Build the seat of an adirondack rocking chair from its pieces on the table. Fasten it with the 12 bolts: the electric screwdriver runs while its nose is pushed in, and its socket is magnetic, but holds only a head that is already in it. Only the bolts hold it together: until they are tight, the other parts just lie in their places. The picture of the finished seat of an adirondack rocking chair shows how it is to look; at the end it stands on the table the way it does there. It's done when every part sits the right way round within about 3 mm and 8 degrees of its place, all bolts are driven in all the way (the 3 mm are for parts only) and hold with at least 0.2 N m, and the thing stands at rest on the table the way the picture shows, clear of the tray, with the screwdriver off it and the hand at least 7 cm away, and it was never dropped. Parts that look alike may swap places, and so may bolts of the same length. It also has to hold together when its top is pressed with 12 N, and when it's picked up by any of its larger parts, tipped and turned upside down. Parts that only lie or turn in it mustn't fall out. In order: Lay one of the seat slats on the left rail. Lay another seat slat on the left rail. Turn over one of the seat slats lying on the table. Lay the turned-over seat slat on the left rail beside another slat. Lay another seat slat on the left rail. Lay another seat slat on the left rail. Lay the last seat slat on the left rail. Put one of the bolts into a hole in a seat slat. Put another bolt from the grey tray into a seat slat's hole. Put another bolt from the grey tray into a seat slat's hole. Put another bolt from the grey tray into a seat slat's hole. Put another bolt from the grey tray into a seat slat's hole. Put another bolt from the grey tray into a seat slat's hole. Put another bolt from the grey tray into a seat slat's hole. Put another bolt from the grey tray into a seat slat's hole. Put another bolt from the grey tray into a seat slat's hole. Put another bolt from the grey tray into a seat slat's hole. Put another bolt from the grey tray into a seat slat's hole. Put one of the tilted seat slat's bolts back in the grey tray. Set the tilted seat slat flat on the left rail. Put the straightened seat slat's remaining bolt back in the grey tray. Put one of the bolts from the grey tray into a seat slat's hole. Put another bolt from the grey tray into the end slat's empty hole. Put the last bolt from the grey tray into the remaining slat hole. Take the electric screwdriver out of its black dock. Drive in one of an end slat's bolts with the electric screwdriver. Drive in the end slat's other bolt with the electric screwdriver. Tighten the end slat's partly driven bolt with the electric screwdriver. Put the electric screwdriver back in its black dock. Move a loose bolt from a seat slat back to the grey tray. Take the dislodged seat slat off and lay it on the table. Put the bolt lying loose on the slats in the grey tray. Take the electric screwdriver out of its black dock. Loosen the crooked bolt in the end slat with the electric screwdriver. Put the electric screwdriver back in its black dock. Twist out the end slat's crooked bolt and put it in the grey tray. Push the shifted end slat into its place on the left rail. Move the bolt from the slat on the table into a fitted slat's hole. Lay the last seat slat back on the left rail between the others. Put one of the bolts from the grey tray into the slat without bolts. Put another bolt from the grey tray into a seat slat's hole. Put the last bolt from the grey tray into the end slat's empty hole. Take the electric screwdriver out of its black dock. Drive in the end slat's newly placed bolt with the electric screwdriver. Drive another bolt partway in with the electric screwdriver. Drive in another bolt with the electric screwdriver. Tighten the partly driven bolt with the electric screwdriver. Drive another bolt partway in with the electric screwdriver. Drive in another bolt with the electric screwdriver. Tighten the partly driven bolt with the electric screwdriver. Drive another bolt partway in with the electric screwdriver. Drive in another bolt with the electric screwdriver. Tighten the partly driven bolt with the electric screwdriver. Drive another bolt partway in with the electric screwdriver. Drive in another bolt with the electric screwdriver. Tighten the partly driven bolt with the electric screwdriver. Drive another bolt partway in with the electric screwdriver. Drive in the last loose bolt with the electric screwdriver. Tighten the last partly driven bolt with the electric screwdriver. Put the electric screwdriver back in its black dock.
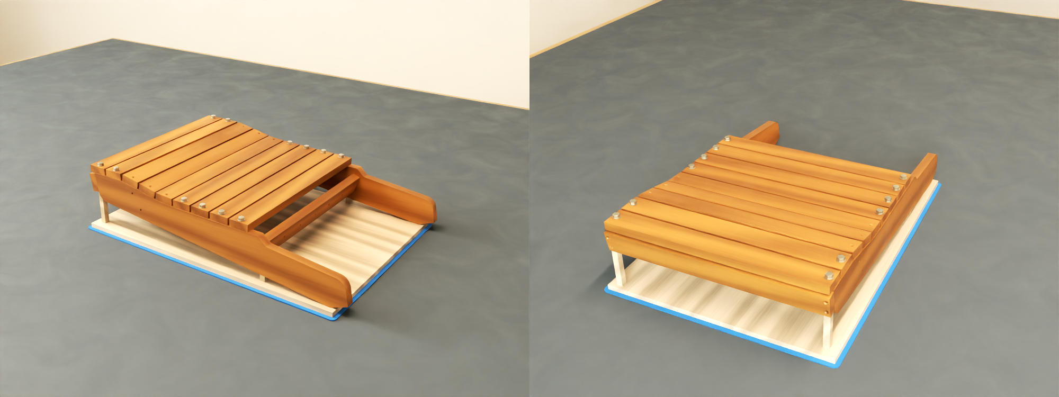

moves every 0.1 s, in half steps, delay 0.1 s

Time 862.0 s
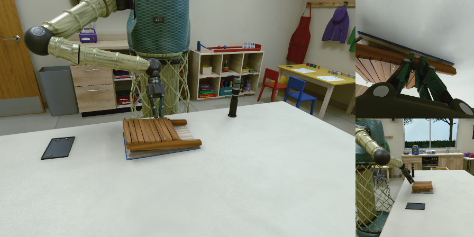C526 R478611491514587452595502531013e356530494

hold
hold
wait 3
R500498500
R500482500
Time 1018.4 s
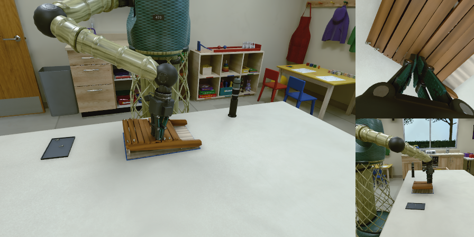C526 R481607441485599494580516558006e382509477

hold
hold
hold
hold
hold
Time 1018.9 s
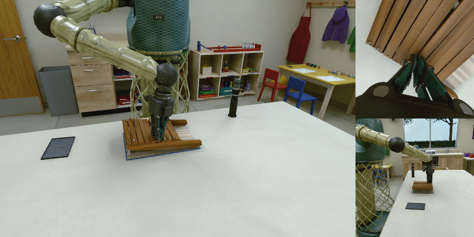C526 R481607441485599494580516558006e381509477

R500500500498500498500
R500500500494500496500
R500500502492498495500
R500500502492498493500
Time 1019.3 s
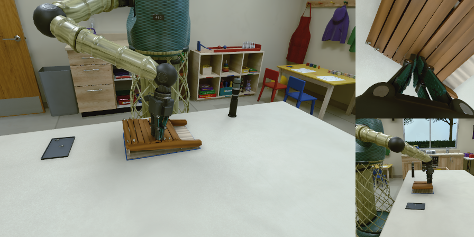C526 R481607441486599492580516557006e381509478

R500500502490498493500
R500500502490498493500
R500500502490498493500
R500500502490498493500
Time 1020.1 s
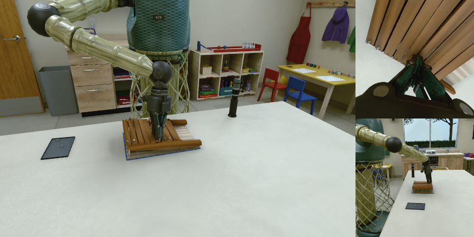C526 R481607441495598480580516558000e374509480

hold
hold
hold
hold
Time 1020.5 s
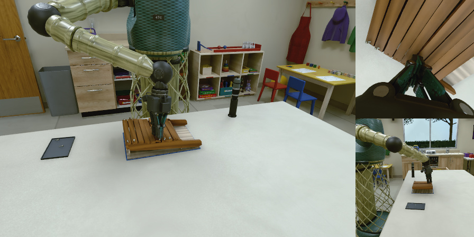C526 R481607441494598482580516557000e375509479

hold
hold
hold
hold
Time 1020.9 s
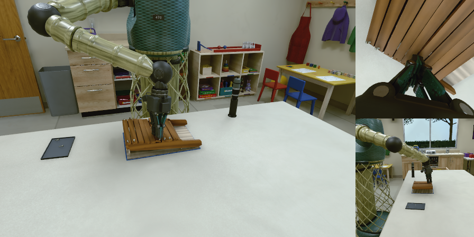C526 R481607441494598482580516557000e375509479

hold
hold
hold
hold
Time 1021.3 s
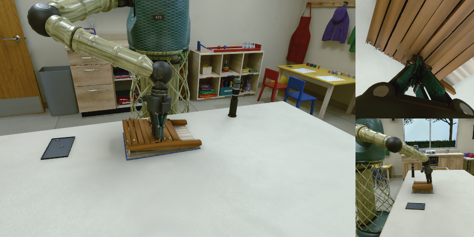C526 R481607441494598482580516557000e375509479

hold
hold
hold
hold
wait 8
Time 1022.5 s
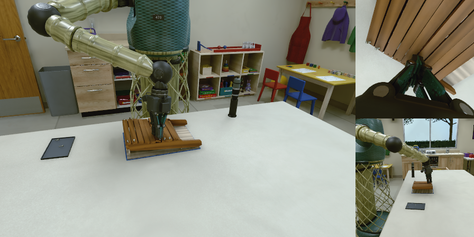C526 R481607441494598482580516557000e375509479

hold
hold
hold
hold
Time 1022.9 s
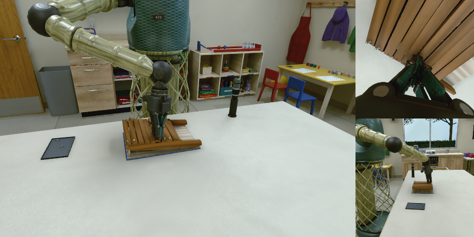C526 R481607441494598482580516557000e375509479

hold
hold
hold
hold
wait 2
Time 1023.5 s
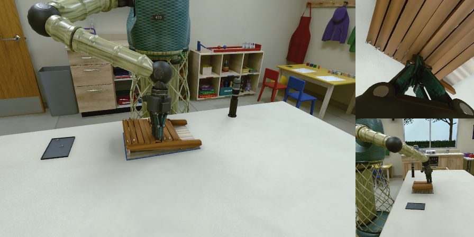C526 R481607441494598482580516557000e375509479

hold
hold
hold
hold
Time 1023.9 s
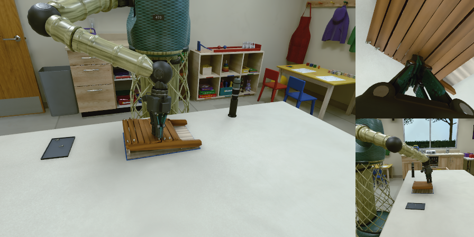C526 R481607441494598482580516557000e375509479

hold
hold
hold
R502496500
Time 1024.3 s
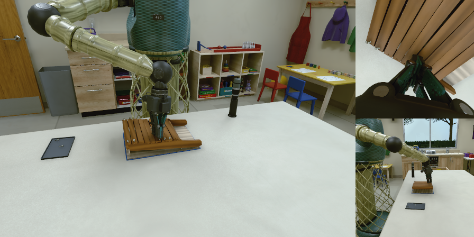C526 R481607441494598481580516557000e375509479

R502490500500500500514
R504490500506500504500
R502494500513502509500
R502496498515504511500
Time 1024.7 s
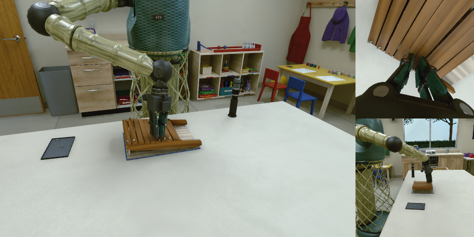C526 R481605441493598483580516558014e376508479

R502498498515504511500
R502498500510502507500
hold
hold
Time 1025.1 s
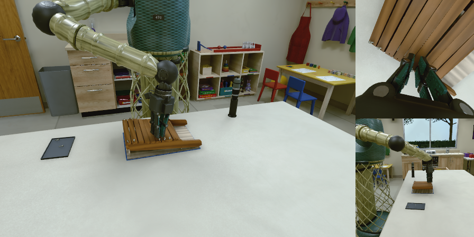C526 R482605441486599493580516557014e381507477

hold
hold
R502500500
hold
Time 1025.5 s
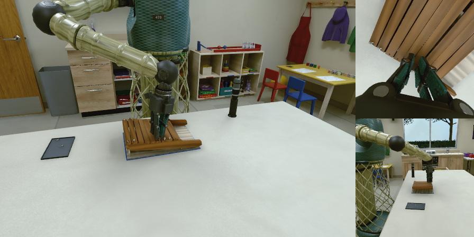C526 R482605441485599494580516557014e381507477

hold
hold
hold
hold
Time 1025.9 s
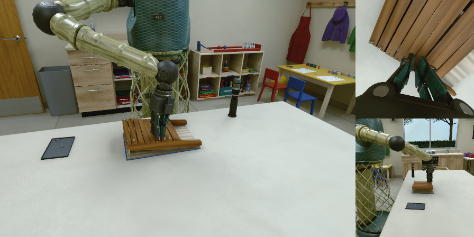C526 R482605441485599493580516557014e382507477

hold
hold
hold
hold
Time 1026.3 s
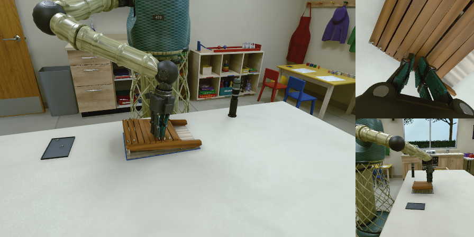C526 R482605441485599493580516557014e382507477

hold
hold
hold
hold
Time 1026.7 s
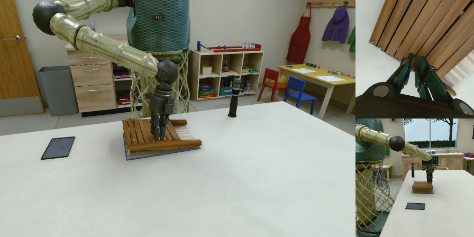C526 R482605441485599493580516557014e382507477

hold
hold
hold
hold
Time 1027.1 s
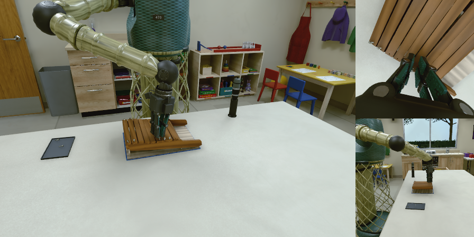C526 R482605441485599493580516557014e382507477

hold
hold
hold
hold
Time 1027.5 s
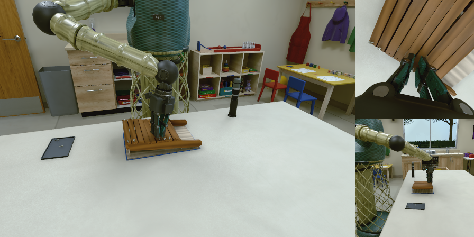C526 R482605441485599493580516557014e382507477

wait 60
R500500500502500500500
R496502498506500494500
R494502496511500485500
R492504497511500483500
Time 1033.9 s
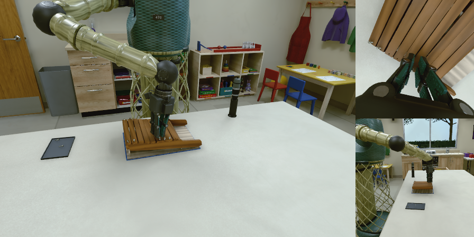C526 R482605441486599495581515557014e381507477

R496506498507500490500
R500508502
R502506502
R500504500
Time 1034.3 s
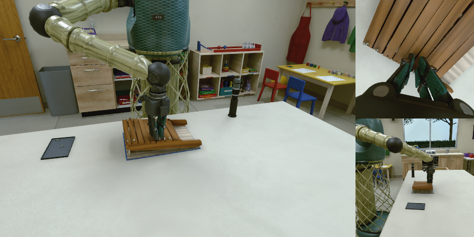C526 R480606440495600501581504558014e377509479

R498504500
R498504500
R500504500
hold
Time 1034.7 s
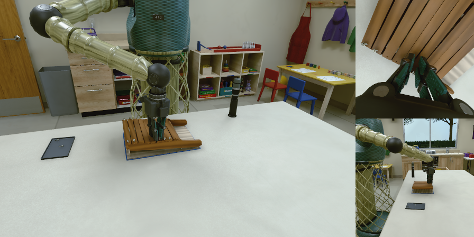C526 R480607440495600501581504558014e377510479

hold
hold
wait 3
R500500500500500500486
hold
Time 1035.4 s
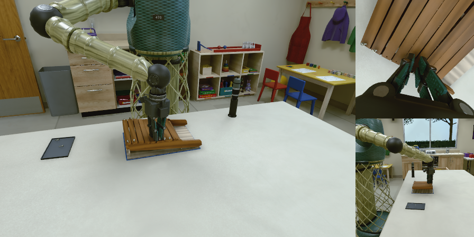C526 R480608440495600501581504558014e377510479

hold
hold
hold
hold
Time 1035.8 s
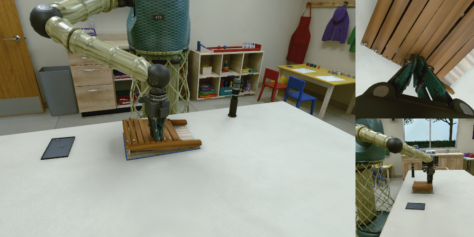C526 R480608440495600501581504558006e377510479

hold
hold
hold
hold
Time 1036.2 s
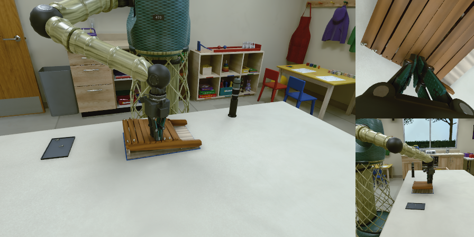C526 R480608440495600501581504558006e377510479

R500500502498500498500
R500500502496500496500
R500500502494500494500
R500500500492500495500
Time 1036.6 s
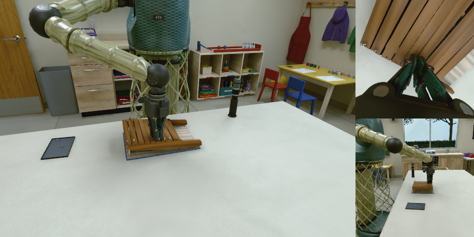C526 R480608440497600499581503558006e376510479

R500500500492498495500
R500498502492498495500
R500498504492500495500
R500498502492500495500
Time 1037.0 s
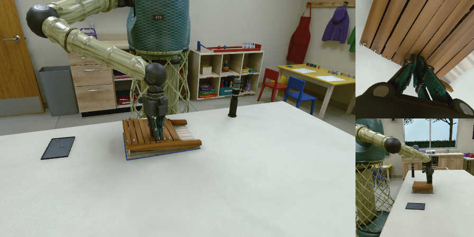C526 R480607440500600493581504558006e373510481

R500500502492500495500e483508509
R500500500490498495500
R498500500490498495500
R498498502490500493500
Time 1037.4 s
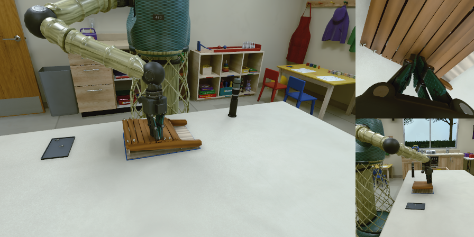C526 R480607441504599488581504558006e370511482

R500500502490500493500
R500500502490498495500
R500500502490498495500
R500500502492498493500
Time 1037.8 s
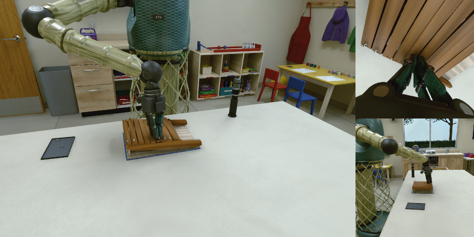C526 R480606441508598483581504558006e366511483

R498500502492498493500
R498500502490500493500
R500502502490500495500
hold
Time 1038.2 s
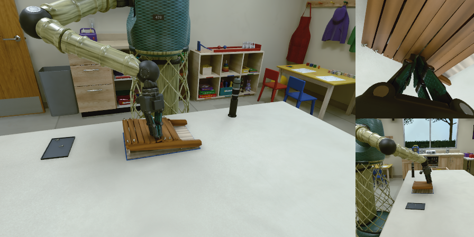C526 R479606441512597478581503558006e363512485

hold
hold
hold
hold
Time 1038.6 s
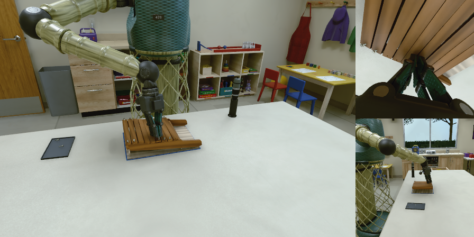C526 R480606441513596476581504558006e362512485

hold
hold
hold
R500500500
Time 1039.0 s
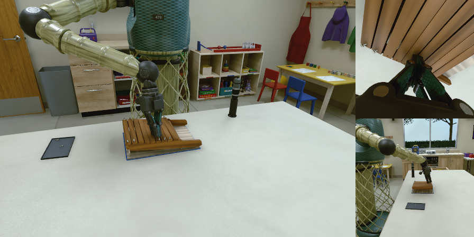C526 R480606441513596475581504558000e362512486

hold
hold
hold
hold
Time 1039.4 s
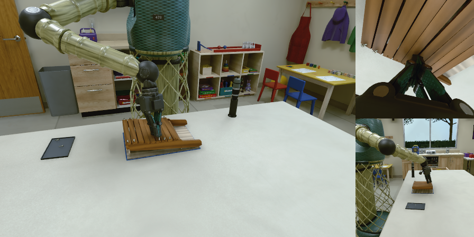C526 R479606441513596475581504558000e362512486

hold
hold
hold
hold
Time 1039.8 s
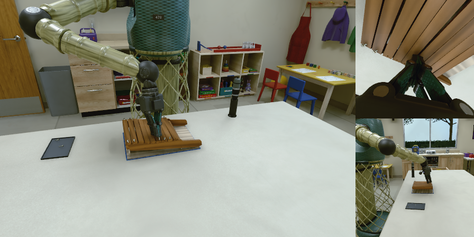C526 R480606441513596475581504558000e362512486

hold
hold
hold
hold
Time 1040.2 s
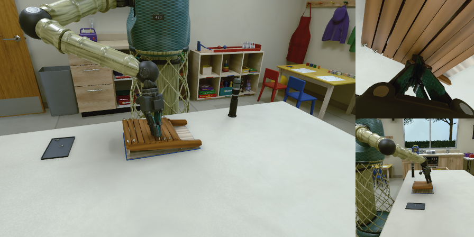C526 R480606441513596475581504558000e362512486

hold
hold
hold
hold
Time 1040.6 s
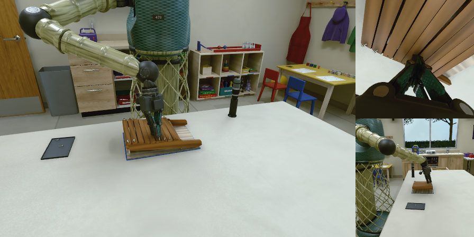C526 R480606441513596475581504558000e362512486

hold
hold
hold
hold
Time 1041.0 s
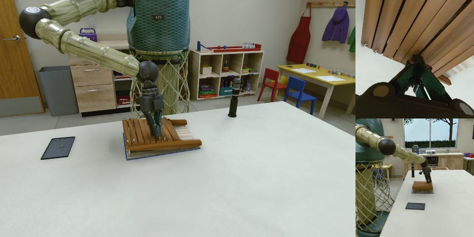C526 R479606441513596475581504558000e362512486

hold
hold
hold
hold
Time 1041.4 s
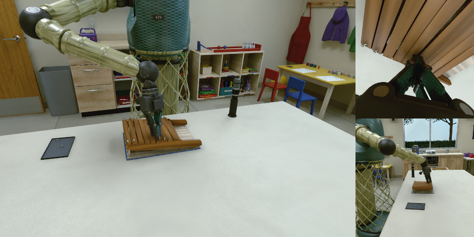C526 R480606441513596475581504558000e362512486

hold
hold
hold
hold
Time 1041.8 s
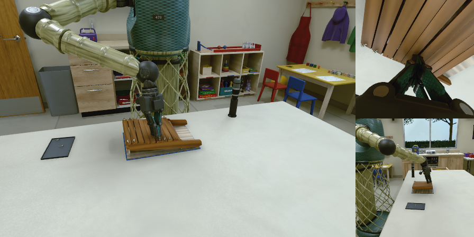C526 R480606441513596475581504558000e362512486

hold
hold
hold
hold
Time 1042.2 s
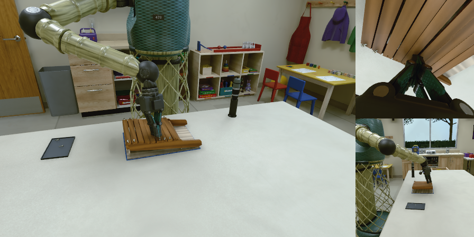C526 R480606441513596475581504558000e362512486

hold
hold
hold
hold
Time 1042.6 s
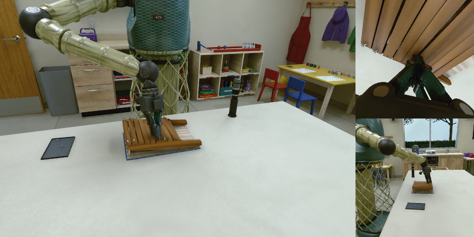C526 R480606441513596475581504558000e362512486

hold
hold
hold
hold
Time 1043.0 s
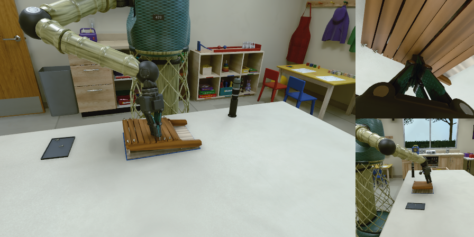C526 R479606441513596475581504558000e362512486

hold
hold
hold
hold
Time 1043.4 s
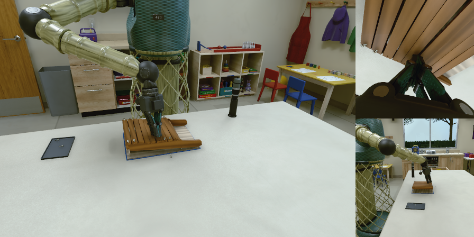C526 R480606441513596475581504558000e362512486

R500498500
R500492500
R500500500
hold
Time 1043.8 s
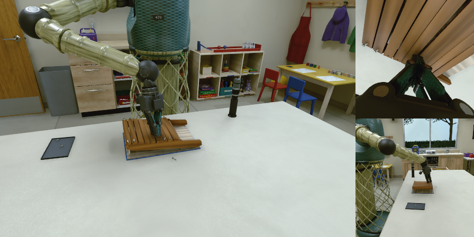C526 R479605441513596475581504558000e362512486

hold
hold
hold
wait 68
R502492500
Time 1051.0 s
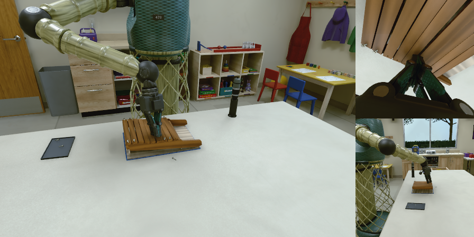C526 R479606441513596475581504558000e362512486

R502474500
R504464498500490502500
R506466496498470508500
R509472491497454514516
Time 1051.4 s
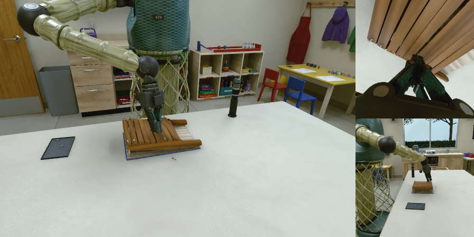C526 R480601441513596476578505563000e362509485

R511478491497444516500e521464483
R513484489499438516500
R513488489499436518500
R515488489497436516500e529470482
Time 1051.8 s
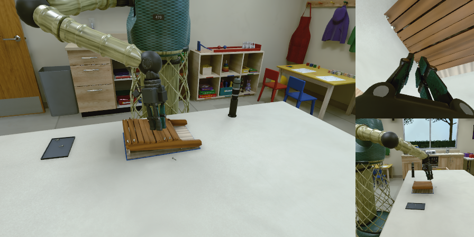C526 R482597439511597479543514589016e366501481

R515490489499436516500
R513492489499436516500
R515490487499436514500e529476486
R515494487501436512500
